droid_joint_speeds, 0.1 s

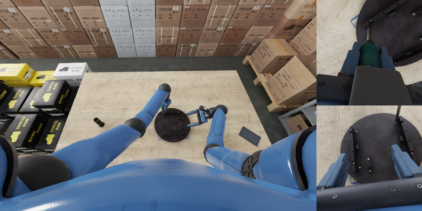R joints 28 11 70 46 -105 65, 445 -234 171, 0 78 -62, 100 0 0, 80. L joints -29 34 50 0 -84 -12, 554 -52 174, 0 0 -100, -66 -75 0, 36. Torso joints 844. Base. Camera 98 -2 993, 50 -1 -87, -2 -100 0

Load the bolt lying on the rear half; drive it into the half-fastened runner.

[0.00, 0.00, 0.00, 0.00, 0.00, 0.00, 0.15, 0.01, 0.02, -0.07, 0.00, 0.05, -0.01, 0.72, 0.000, 0.000, 0.000, 0.00]
